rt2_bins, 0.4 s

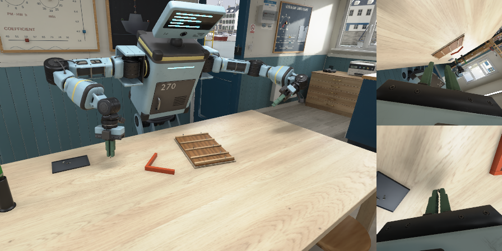R 326 -465 826, 10 -9 -99, 65 76 0, 6. L 466 456 960, -17 -81 -56, 58 -54 60, 28. Base. Camera 1239 -709 1321, -76 54 -37, 57 82 3

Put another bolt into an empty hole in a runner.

0 153 195 129 157 162 149 254 128 128 128 128 128 128 190 128 128 128
